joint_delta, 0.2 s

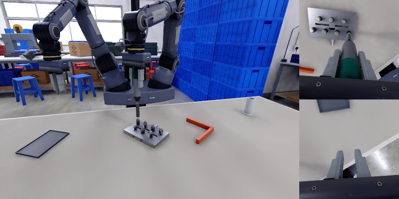R joints 2 3 -24 111 -20 60 13, 332 -400 174, 0 -1 -100, -50 -87 1, 20. L joints -39 44 1 76 -17 73 -5, 450 -76 205, 0 0 -100, -78 -63 0, 31. Torso joints 449. Base. Camera 1046 -164 369, -91 22 -36, 23 97 0

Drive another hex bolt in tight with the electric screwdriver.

L500500500500499500500469 B500500500
